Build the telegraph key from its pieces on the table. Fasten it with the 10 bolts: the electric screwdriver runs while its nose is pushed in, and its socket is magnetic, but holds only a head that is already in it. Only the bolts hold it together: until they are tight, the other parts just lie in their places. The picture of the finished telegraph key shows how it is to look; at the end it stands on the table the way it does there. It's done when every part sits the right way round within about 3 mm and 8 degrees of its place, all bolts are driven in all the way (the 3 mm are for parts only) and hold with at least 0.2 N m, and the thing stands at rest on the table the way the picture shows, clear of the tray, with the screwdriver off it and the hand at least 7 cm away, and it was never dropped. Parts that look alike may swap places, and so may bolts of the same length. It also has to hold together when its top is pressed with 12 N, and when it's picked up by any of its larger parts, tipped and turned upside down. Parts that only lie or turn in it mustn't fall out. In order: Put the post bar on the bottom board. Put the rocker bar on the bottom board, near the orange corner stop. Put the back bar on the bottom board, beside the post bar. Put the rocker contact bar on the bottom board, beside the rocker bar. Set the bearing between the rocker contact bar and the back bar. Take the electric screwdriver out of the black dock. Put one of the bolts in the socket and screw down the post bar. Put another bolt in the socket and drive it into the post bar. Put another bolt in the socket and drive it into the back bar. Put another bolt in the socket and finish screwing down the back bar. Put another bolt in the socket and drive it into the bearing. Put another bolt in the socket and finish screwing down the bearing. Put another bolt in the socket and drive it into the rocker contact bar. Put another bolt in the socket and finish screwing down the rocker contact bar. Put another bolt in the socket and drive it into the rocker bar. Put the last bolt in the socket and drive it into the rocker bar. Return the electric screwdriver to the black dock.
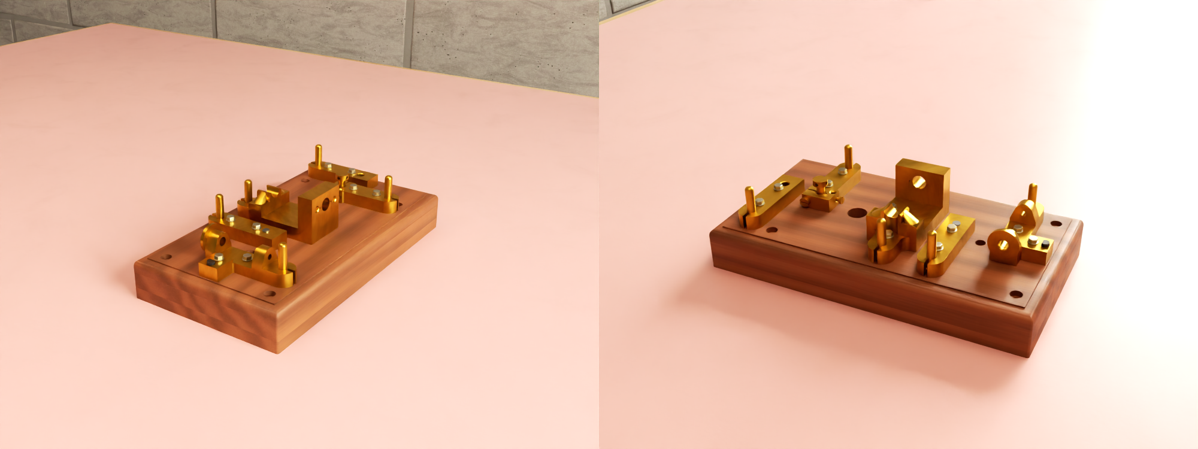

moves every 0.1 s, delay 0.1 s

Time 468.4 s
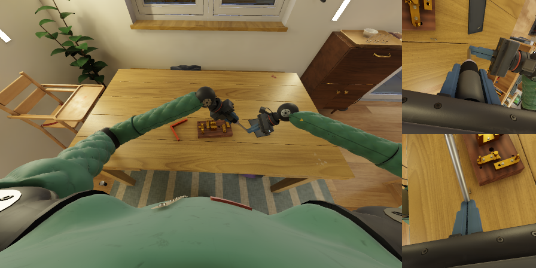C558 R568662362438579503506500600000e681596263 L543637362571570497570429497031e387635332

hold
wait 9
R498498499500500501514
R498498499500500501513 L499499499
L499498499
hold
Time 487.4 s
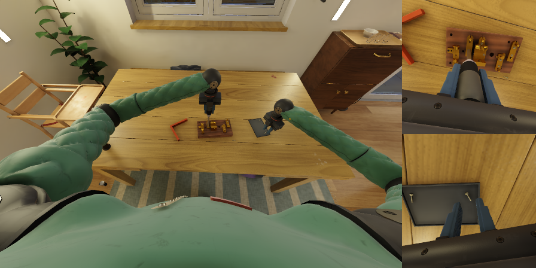C558 R607682374500600500538500407025e670615266 L512646385501600501600499495031e392614350

hold
L499503498
hold
hold
hold
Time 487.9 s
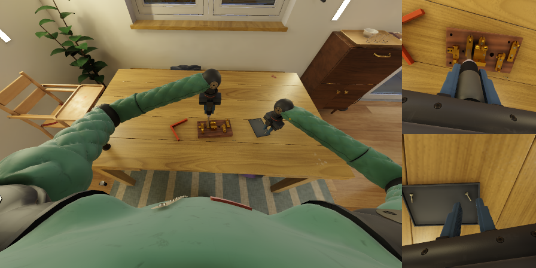C558 R607682374500600500538500407025e670615266 L512647385501600501600500495031e392614350

L499503499
hold
hold
hold
L499503498
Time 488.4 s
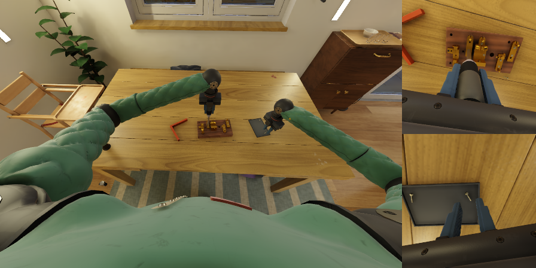C558 R607682374500600500538500407025e670615266 L512647385501600501600499495031e392614350

hold
hold
hold
hold
L499503499
